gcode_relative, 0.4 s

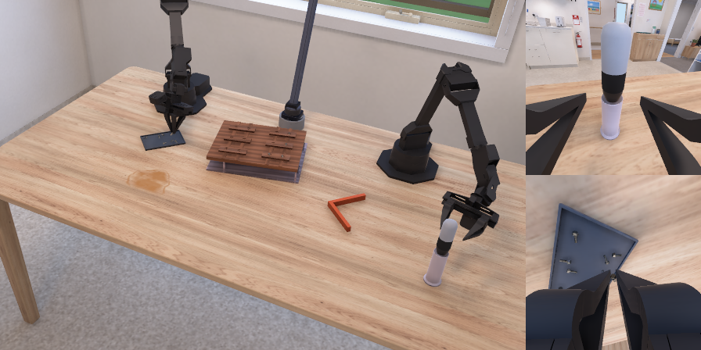R 317 -338 52, 35 3 -94, 25 96 12, 6. L 525 666 142, 92 -27 -29, -28 -96 0, 62. Camera 1721 614 1085, -74 -31 -59, -42 91 4

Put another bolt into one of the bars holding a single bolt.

T1 G91 G1 X16.1 Y69.8 Z26.6 A11.2 B9.4 C-13.0 S0.0
